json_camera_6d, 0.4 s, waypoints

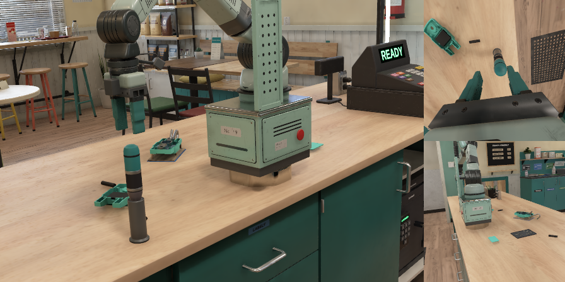R -187 -34 1258, 7 96 26, 69 14 -71, 56. Camera 552, -5 -97 -26
{"arm": {"position": [-0.187, -0.034, 1.258], "rotation": [0.716, -0.228, 0.660, 0.695, 0.139, -0.706], "gripper": 0.056}}

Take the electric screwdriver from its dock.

{"arm": {"position": [-0.180, 0.033, 1.257], "rotation": [0.695, -0.221, 0.684, 0.717, 0.138, -0.684], "gripper": 0.056}}
